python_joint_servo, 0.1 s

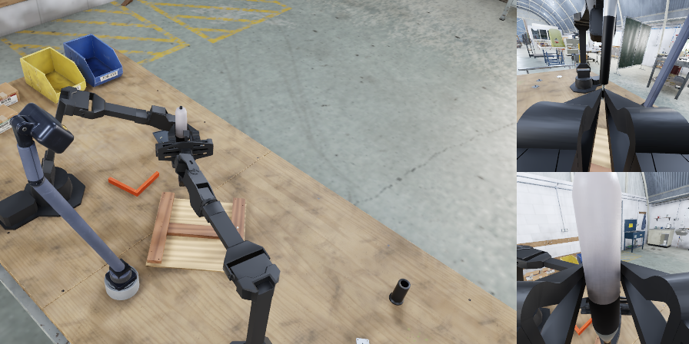R joints 72 2 85 -77 17 -104, 285 49 443, 56 83 -1, 83 -56 1, 32. L joints 37 19 90 84 89 72, 286 47 275, -61 -79 -10, -79 61 1, 2. Camera -453 -778 1339, 59 43 -69, 66 -74 10
right.servo_j([1.264, 0.028, 1.483, -1.350, 0.295, -1.808])
right.gripper.move(0.032)
left.servo_j([0.644, 0.331, 1.567, 1.468, 1.553, 1.250])
left.gripper.move(0.002)

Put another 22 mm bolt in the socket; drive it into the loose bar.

right.gripper.move(0.022)
left.gripper.move(0.017)
